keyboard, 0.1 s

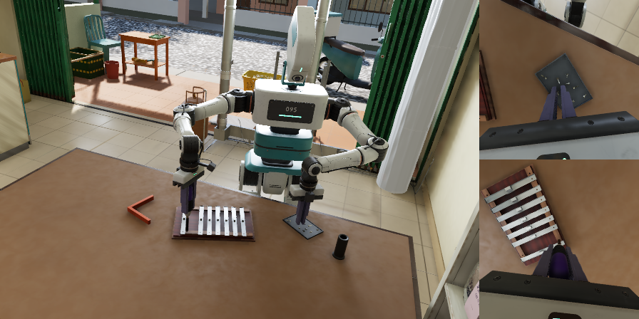R -119 808 1133, 0 100 -1, -47 -1 -88, 31. L 336 911 1243, 0 100 0, 98 0 21, 10. Base. Camera 1703, 4 46 89, 100 -9 0

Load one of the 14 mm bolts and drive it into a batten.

R> f2 x10
